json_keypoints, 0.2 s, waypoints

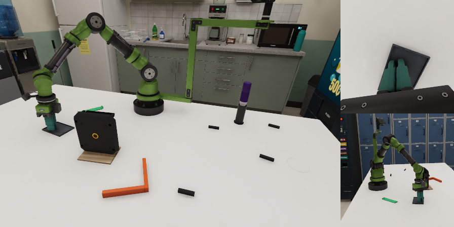R 336 -332 18, 4 -9 -100, -94 -35 -1, 7. Camera 877 353 468, -86 -22 -47, -26 96 3
{"arm": {"points": [331.0, -321.4, 137.1, 348.3, -326.9, 17.8, 323.2, -336.3, 17.6]}}

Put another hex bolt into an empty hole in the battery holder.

{"arm": {"points": [331.1, -321.4, 137.1, 347.6, -327.2, 17.7, 324.1, -336.0, 17.5]}}
